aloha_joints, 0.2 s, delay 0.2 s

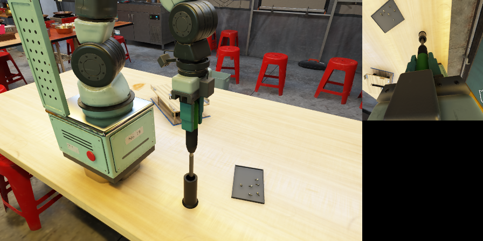R joints 61 6 -30 139 4 36 -4, 0 -320 278, -1 -1 -100, -100 0 1, 30. Camera -430 -567 579, 72 46 -51, 54 -84 -1
[1.058, 0.097, -0.527, 2.428, 0.070, 0.623, -0.075, 0.32]

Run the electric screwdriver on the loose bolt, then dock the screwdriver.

[1.106, 0.202, -0.498, 2.467, 0.186, 0.498, -0.192, 0.00]
